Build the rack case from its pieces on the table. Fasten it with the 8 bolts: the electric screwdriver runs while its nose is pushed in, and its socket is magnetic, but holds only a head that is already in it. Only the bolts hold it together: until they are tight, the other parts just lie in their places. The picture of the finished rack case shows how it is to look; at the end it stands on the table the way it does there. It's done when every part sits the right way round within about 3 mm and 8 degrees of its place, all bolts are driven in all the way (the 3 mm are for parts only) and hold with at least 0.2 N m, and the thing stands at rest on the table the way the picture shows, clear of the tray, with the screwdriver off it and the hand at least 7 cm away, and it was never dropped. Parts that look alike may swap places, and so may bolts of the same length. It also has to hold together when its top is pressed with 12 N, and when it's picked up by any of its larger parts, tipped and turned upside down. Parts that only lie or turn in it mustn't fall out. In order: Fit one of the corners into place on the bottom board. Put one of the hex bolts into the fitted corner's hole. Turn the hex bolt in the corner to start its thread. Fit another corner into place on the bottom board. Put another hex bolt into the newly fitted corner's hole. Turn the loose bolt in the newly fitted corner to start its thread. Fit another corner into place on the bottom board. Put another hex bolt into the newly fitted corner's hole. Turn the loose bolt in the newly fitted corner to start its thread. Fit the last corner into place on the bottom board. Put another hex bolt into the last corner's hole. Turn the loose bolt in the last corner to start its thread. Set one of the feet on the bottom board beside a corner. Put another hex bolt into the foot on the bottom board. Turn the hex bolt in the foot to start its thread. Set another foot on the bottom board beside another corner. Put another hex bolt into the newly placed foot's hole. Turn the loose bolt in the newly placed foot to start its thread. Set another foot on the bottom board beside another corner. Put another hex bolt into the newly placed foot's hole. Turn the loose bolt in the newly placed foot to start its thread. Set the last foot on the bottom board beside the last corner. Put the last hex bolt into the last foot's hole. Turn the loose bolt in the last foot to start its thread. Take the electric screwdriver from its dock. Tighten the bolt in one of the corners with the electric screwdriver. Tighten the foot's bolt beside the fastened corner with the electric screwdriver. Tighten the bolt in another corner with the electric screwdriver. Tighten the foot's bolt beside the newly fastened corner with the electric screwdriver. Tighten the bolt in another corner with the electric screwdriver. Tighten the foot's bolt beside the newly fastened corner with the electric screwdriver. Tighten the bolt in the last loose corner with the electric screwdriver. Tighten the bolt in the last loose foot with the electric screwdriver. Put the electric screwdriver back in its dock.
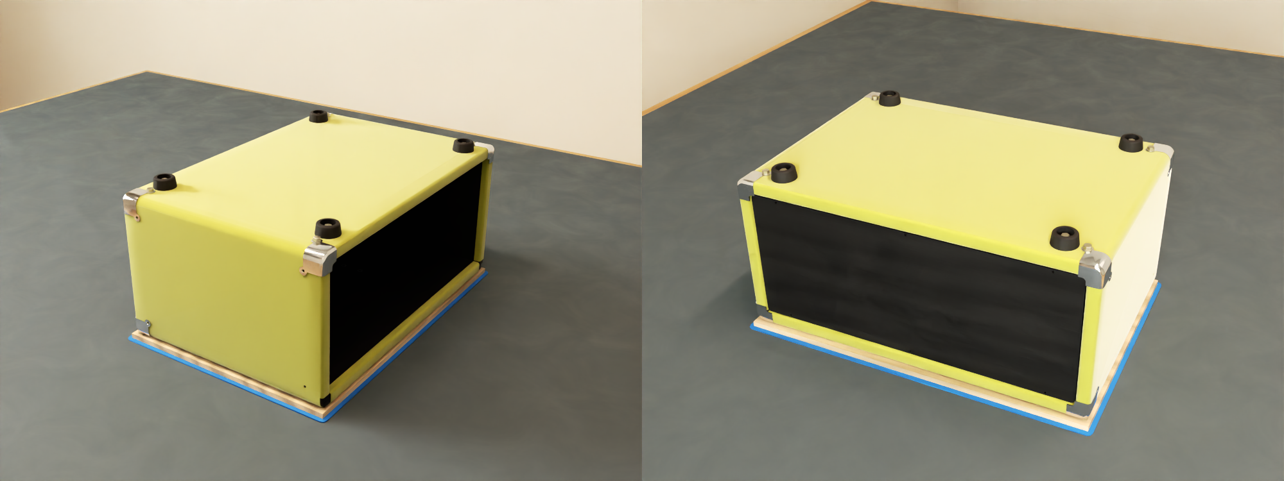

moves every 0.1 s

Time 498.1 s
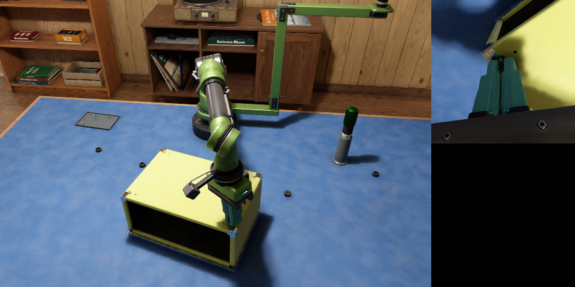C538 R510669391510599495435510575006e496613471

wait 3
R499502500
hold
hold
R498502500
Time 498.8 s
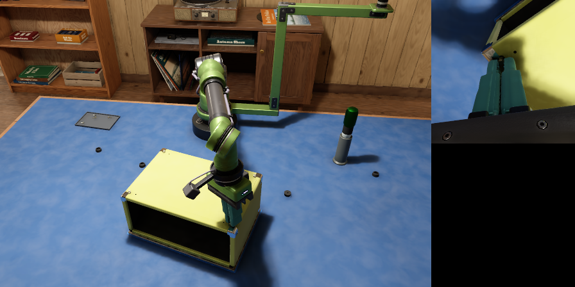C538 R510669391510599495435510575006e496613471

hold
R498502499
hold
R499502499
hold
R500502498
